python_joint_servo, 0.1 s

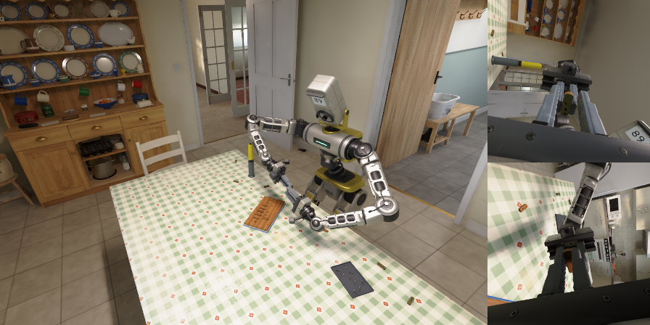R joints 104 36 -120 115 15 14 162, 382 60 204, 0 94 -34, 1 34 94, 11. L joints 52 54 -81 97 14 59 -39, 406 80 196, 1 -94 35, 1 35 94, 28. Torso joints 349. Base. Camera 1137 885 936, -46 -76 -47, -84 54 -5
right.servo_j([1.809, 0.636, -2.088, 2.005, 0.255, 0.236, 2.830])
right.gripper.move(0.011)
left.servo_j([0.900, 0.945, -1.412, 1.689, 0.247, 1.027, -0.677])
left.gripper.move(0.028)
torso.move(0.349)
base.move(0.000, 0.000, 0.000)

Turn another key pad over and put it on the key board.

right.gripper.move(0.000)
left.servo_j([0.895, 0.956, -1.411, 1.679, 0.244, 1.049, -0.675])
